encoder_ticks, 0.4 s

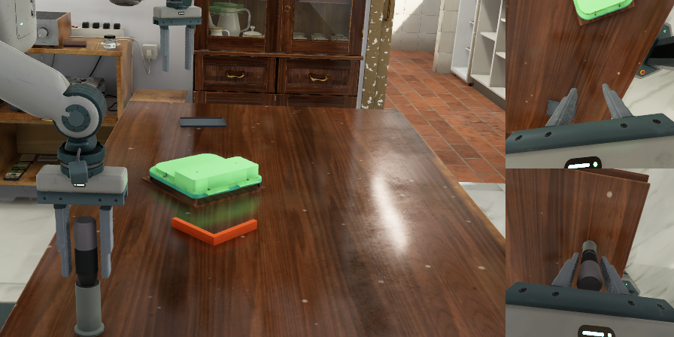R joints 56 95 -84 97 -89 62 93, 367 -690 112, 0 1 -100, -100 3 0, 50. L joints 59 60 -57 129 -98 103 2, 462 316 235, 0 -1 -100, -88 -47 1, 60. Torso joints 769. Base. Camera 555 -1733 654, 6 94 -33, 100 -5 4
2683,3133,1093,3150,1031,2750,3107,50,2721,2734,1404,3514,935,3226,2067,60,769,0,0,2048

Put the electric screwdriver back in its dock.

2726,3183,1193,3189,1059,2891,3100,50,2722,2734,1405,3514,935,3226,2068,60,768,0,0,2048
